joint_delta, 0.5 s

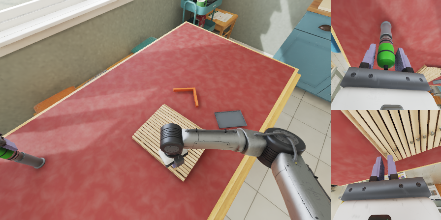R joints 64 22 -86 113 75 -99 -120, 364 -38 82, -18 -11 -98, 51 -86 0, 12. L joints 65 93 -75 105 89 -81 60, 375 571 176, 0 0 -100, 74 -67 0, 48. Torso joints 385. Base. Head 0 58. Camera 229 0 680, 54 0 -84, 0 -100 0

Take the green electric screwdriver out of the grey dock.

L495499497499498508501460 B500500500 E499500
